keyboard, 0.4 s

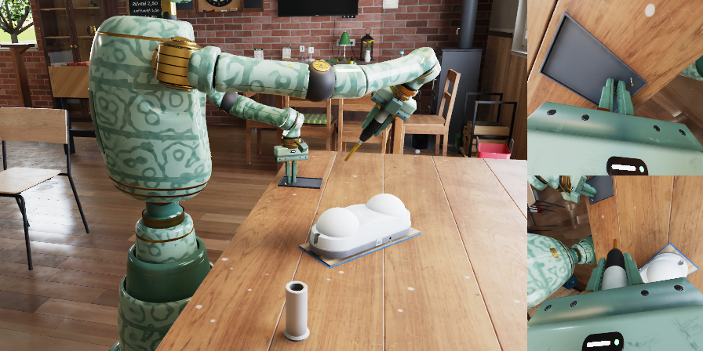R 292 280 1217, -48 82 32, 85 53 -9, 30. L 87 527 1503, 0 100 -4, -98 -1 -21, 8. Base. Camera 542, -1 32 95, 100 2 0

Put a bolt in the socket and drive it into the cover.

R> x30 L> r1 x8
